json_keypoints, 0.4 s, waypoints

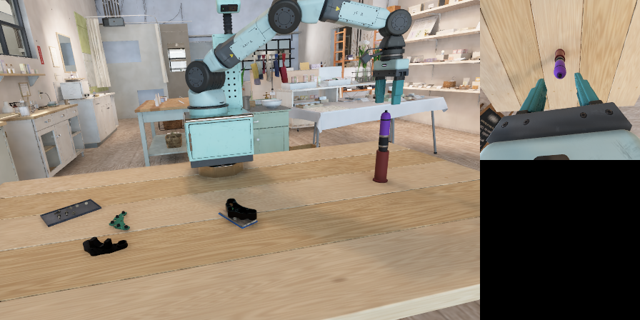R 320 519 278, 0 0 -100, -99 -12 0, 56. Camera 1149 -133 392, -94 18 -29, 20 98 -6
{"arm": {"points": [319.4, 518.6, 397.8, 357.3, 523.5, 277.9, 281.9, 514.2, 277.7]}}

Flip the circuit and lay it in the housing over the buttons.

{"arm": {"points": [330.8, 354.1, 377.8, 347.5, 367.6, 258.2, 310.0, 362.2, 258.4]}}
